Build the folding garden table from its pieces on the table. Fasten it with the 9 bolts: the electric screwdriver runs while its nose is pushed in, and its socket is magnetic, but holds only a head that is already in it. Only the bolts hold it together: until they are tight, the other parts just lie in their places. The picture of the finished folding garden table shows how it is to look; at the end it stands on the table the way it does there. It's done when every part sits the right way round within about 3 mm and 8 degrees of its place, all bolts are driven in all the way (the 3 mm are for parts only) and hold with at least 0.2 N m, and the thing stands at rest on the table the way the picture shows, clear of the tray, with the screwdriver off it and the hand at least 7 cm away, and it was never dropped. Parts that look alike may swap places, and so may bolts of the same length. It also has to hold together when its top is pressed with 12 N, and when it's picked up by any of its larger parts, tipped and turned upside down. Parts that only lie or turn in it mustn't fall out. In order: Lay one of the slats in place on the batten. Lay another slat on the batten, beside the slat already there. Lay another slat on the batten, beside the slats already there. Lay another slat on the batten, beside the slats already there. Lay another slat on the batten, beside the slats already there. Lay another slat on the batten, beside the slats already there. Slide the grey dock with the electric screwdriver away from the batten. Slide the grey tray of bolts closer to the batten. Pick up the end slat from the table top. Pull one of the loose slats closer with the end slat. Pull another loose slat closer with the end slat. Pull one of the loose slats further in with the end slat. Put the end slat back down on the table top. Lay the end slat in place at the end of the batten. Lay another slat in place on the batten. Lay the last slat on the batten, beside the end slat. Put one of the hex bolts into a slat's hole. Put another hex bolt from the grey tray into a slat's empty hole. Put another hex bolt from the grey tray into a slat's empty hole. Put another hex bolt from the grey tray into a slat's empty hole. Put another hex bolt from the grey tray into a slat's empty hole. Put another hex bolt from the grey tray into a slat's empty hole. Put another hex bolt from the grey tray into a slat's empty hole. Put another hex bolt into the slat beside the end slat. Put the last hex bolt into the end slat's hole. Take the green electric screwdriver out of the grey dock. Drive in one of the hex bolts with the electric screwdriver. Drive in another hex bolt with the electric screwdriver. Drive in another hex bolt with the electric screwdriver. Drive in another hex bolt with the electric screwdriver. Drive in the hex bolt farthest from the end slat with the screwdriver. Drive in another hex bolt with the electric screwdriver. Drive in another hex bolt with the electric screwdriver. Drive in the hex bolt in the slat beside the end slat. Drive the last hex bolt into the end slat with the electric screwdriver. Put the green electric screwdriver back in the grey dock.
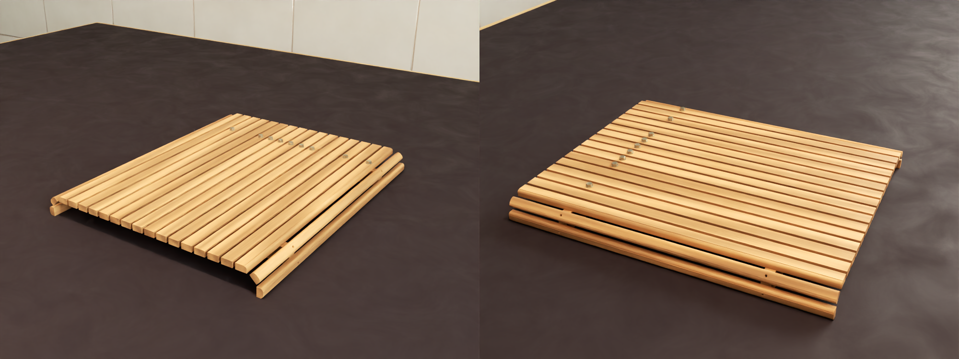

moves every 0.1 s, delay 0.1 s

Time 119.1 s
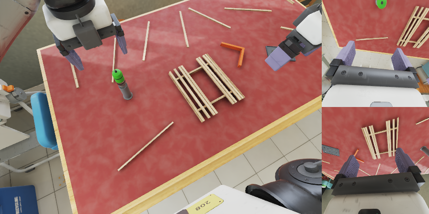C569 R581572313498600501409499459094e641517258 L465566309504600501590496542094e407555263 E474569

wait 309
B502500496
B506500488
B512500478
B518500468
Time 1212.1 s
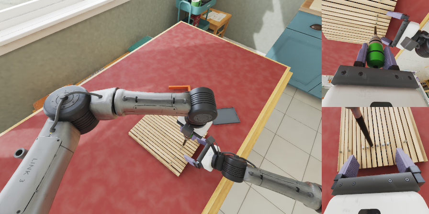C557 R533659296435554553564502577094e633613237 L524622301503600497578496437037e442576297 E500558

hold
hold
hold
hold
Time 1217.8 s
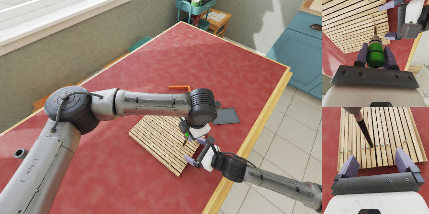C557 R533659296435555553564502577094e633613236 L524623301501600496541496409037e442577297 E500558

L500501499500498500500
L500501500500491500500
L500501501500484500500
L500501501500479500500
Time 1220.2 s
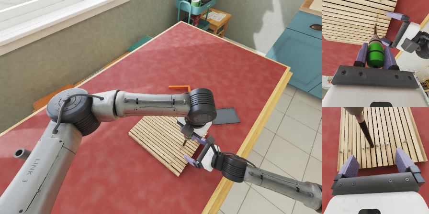C557 R533659296435555553564502577094e633613236 L524624301503600497578496437037e442579297 E500558

hold
hold
L499501500
hold
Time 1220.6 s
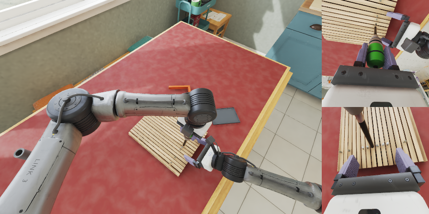C557 R533659296435555553564502577094e633613236 L524624301503600497578496437037e442579297 E500558

L499503500
hold
L499504499
L499504499
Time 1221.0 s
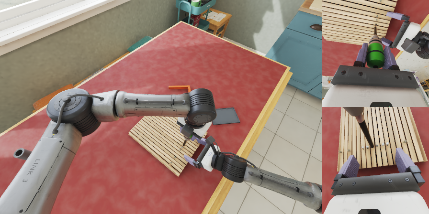C557 R533659296435555553564502577094e633613236 L524624301503600497578496437037e442579297 E500558

L499505499
hold
hold
hold
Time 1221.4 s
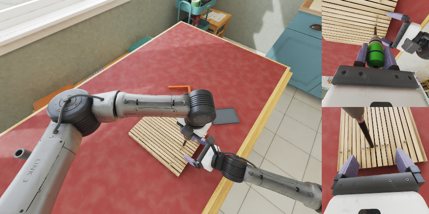C557 R533659296435555553564502577094e633613236 L524625301503600497578496437037e442579297 E500558

hold
hold
hold
hold
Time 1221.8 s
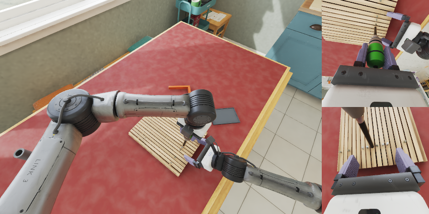C557 R533659296435555553564502577094e633613236 L524625301503600497578496437037e442579297 E500558

hold
hold
L499503500
hold
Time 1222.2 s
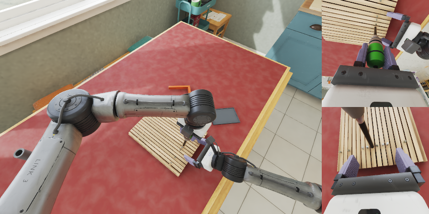C557 R533659296435555553564502577094e633613236 L524625301503600497578496437037e442579297 E500558

hold
hold
hold
hold
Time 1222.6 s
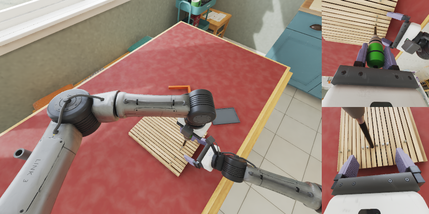C557 R533659296435555553564502577094e633613236 L524625301503600497578496437037e442579297 E500558

hold
L499504499
hold
L499505500
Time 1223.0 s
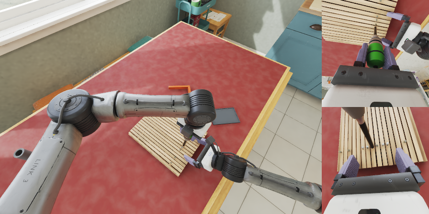C557 R533659296435555553564502577094e633613236 L524625301503600497578496437037e442580297 E500558

hold
hold
hold
L499504499
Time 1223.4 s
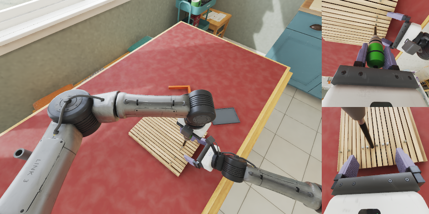C557 R533659296435555553564502577094e633613236 L524625301503600497578496437037e442580297 E500558

hold
hold
hold
hold
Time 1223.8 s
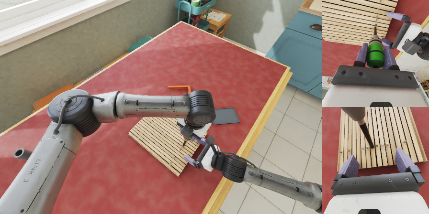C557 R533659296435555553564502577094e633613236 L524625301503600497578496437037e442580297 E500558

hold
hold
hold
L499504500
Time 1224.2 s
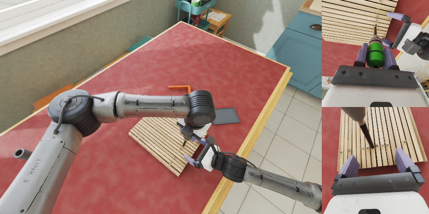C557 R533659296435555553564502577094e633613236 L524625301503600497578496437037e442580297 E500558

hold
hold
L499504499
hold
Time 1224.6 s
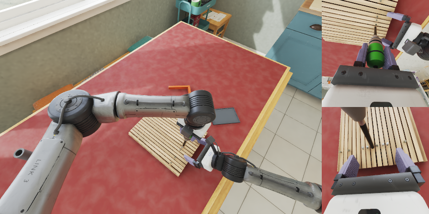C557 R533659296435555553564502577094e633613236 L524626301503600497578496437037e442580297 E500558

hold
hold
hold
L499504500
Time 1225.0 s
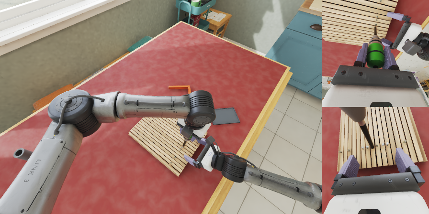C557 R533659296435555553564502577094e633613236 L524626301503600497578496438037e442580297 E500558

hold
hold
L499504499
hold
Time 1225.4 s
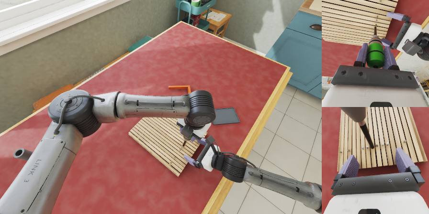C557 R533659296435555553564502577094e633613236 L524626301503600497578496437037e442580297 E500558

hold
hold
hold
hold
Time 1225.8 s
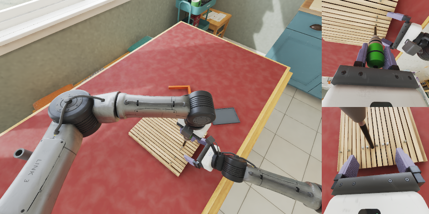C557 R533659296435555553564502577094e633613236 L524626301503600497578496437037e442580297 E500558

hold
hold
hold
hold
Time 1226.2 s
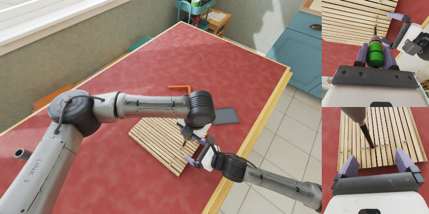C557 R533659296435555553564502577094e633613236 L524626301503600497578496437037e442580297 E500558

hold
hold
hold
hold
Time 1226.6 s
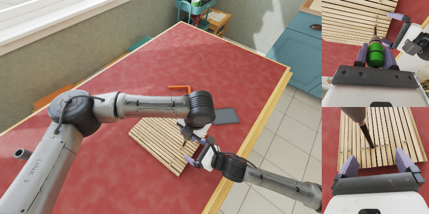C557 R533659296435555553564502577094e633613236 L524626301503600497578496437037e442580297 E500558

hold
hold
hold
hold
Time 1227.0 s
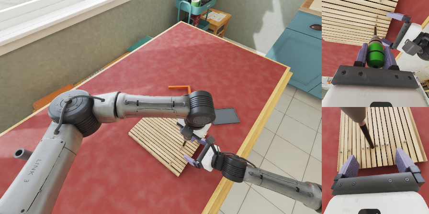C557 R533659296435555553564502577094e633613236 L524626301503600497578496437037e442580297 E500558

hold
hold
hold
hold
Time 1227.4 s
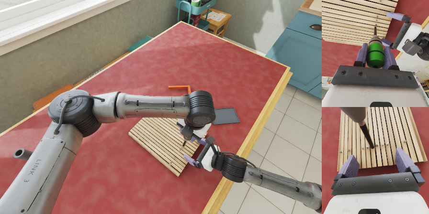C557 R533659296435555553564502577094e633613236 L524626301503600497578496437037e442580297 E500558

hold
hold
hold
hold
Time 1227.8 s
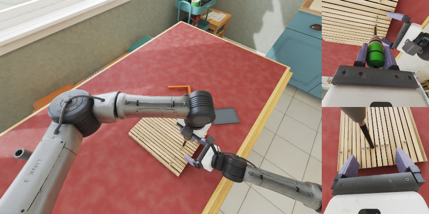C557 R533659296435555553564502577094e633613236 L524626301503600497578496437037e442580297 E500558

hold
hold
hold
hold
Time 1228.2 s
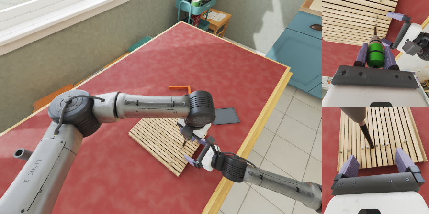C557 R533659296435555553564502577094e633613236 L524626301503600497578496437037e442580297 E500558

hold
hold
hold
hold
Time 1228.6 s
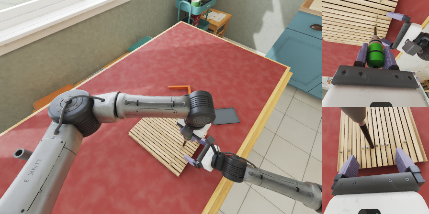C557 R533659296435555553564502577094e633613236 L524626301503600497578496437037e442580297 E500558

hold
hold
hold
hold
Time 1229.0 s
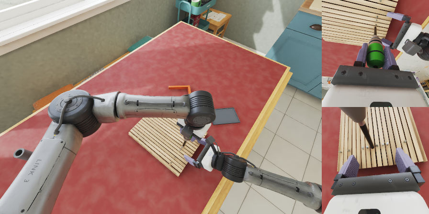C557 R533659296435555553564502577094e633613236 L524626301503600497578496437037e442580297 E500558

hold
hold
hold
hold
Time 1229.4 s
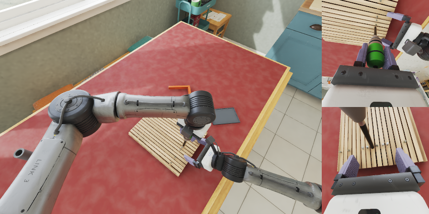C557 R533659296435555553564502577094e633613236 L524626301503600497578496437037e442580297 E500558

hold
hold
hold
hold
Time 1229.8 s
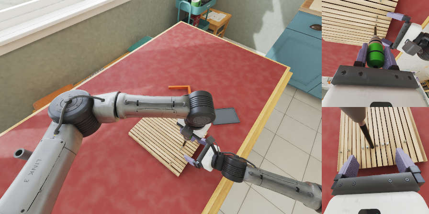C557 R533659296435555553564502577094e633613236 L524626301503600497578496437037e442580297 E500558

hold
hold
L499502500
L499499500
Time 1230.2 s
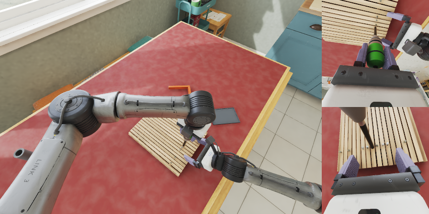C557 R533659296435555553564502577094e633613236 L524626301503600497578496437037e442580297 E500558

L500495500
L500491500e501491501
L501486502
L503483508
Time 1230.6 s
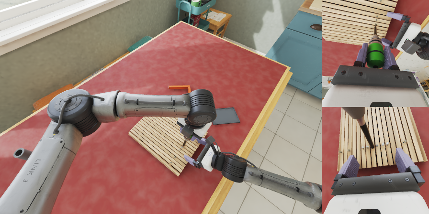C557 R533659296435554553564502577094e633613237 L524624301503600497578496437037e442579297 E500558

L504486511
L503492508
hold
hold
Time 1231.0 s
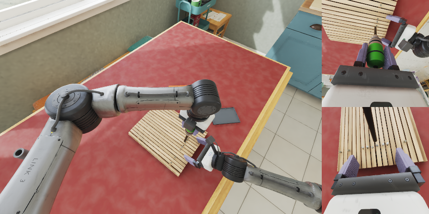C557 R533659296435555553564502577094e633613237 L525619305502600497578496437037e444575297 E500558

hold
hold
hold
hold
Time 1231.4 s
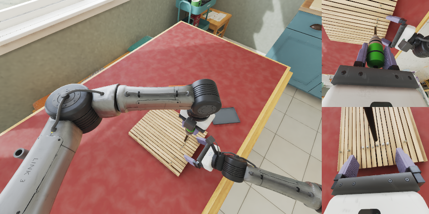C557 R533659296435555553564502577094e633613237 L525619305502600497578496437037e444575297 E500558

hold
hold
hold
hold
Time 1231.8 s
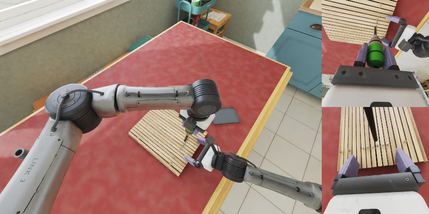C557 R533659296435555553564502577094e633613237 L525619305502600497578496437037e444575297 E500558

hold
hold
hold
hold
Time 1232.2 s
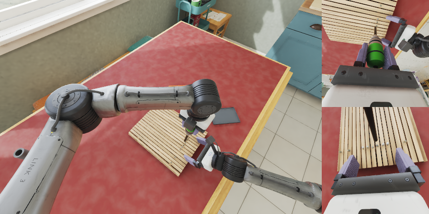C557 R533659296435555553564502577094e633613237 L525619305502600497578496437037e444575297 E500558

hold
hold
hold
hold
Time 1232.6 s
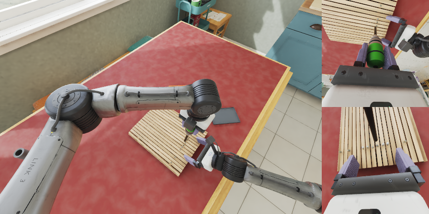C557 R533659296435555553564502577094e633613237 L525619305502600497578496437037e444575297 E500558

hold
hold
L501503498
L503507497
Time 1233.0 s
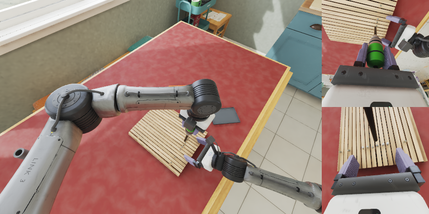C557 R533659296435554553564502577094e633613237 L525619305502600497578496437037e444575297 E500558

L503508497
L502506498
L501503499
L500501500
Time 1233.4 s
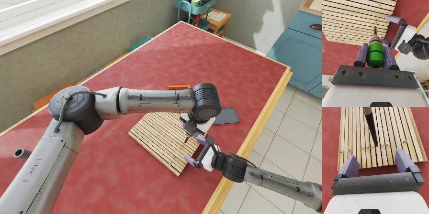C557 R533659296435555553564502577094e633613237 L526622304502600497578496437037e445577297 E500558

hold
hold
hold
hold
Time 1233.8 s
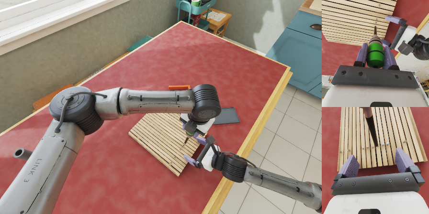C557 R533659296435554553564502577094e633613237 L526622304502600497578496437037e445577297 E500558

hold
hold
hold
hold
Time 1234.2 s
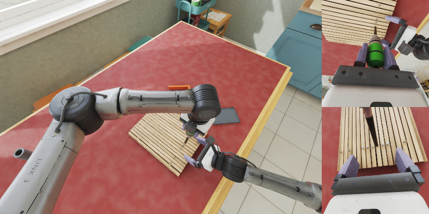C557 R533659296435554553564502577094e633613237 L526622304502600497578496437037e445577297 E500558

hold
hold
hold
hold
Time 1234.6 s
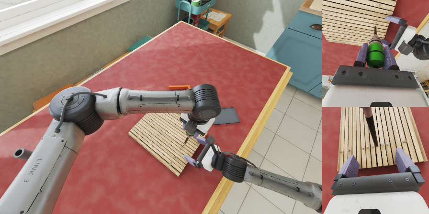C557 R533659296435554553564502577094e633613237 L526622304502600497578496437037e445577297 E500558

hold
hold
hold
hold
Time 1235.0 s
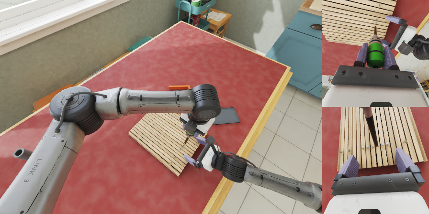C557 R533659296435554553564502577094e633613237 L526622304502600497578496437037e445577297 E500558

hold
L501500500
L501501500
L501502500
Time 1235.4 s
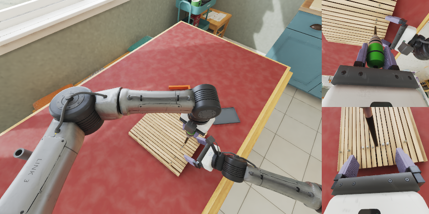C557 R533659296435554553564502577094e633613237 L526622304502600497578496437037e445577297 E500558

L500502500
L500501500
hold
L500500501
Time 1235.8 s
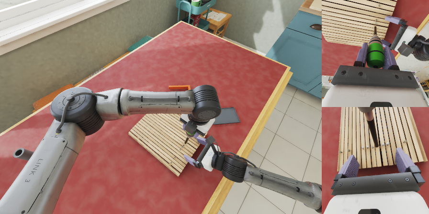C557 R533659296435554553564502577094e633613237 L526623304502600497578496437037e445578297 E500558

hold
L500500501
L500500502
hold
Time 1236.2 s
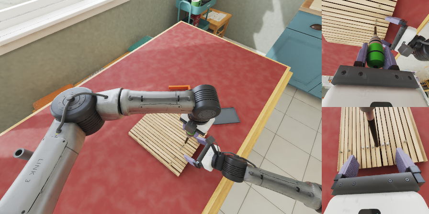C557 R533659296435554553564502577094e633613237 L526623304502600497578496437037e445578297 E500558

hold
hold
L500499499
hold
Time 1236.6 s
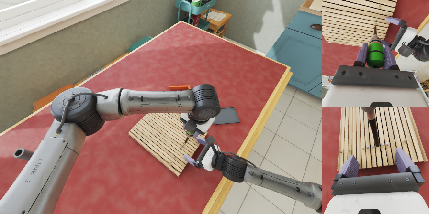C557 R533659296435554553564502577094e633613237 L526623304502600497578496437037e445578297 E500558

L499500499
hold
hold
hold
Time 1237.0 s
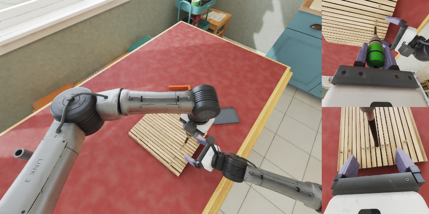C557 R533659296435554553564502577094e633613237 L526623304503600497578496437037e445578297 E500558

hold
hold
hold
hold
hold
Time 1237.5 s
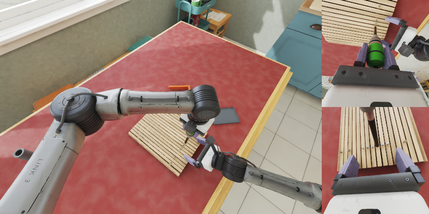C557 R533659296435554553564502577094e633613237 L526623304503600497578496437037e445578297 E500558

hold
hold
hold
hold
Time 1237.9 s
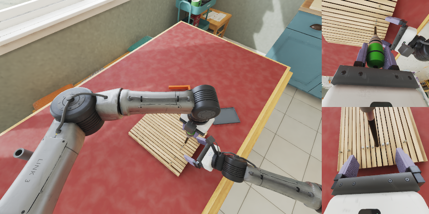C557 R533659296435554553564502577094e633613237 L526623304503600497578496437037e445578297 E500558

hold
hold
hold
hold
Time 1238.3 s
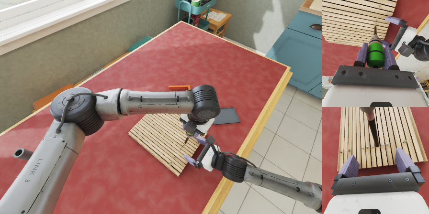C557 R533659296435554553564502577094e633613237 L526623304503600497578496437037e445578297 E500558

hold
hold
L500500500
L500501500
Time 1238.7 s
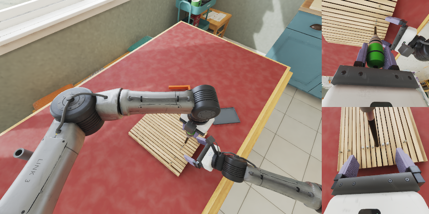C557 R533659296435554553564502577094e633613237 L526623304503600497578496437037e445578297 E500558

L500502500
L500503500
L500504500
L500504500
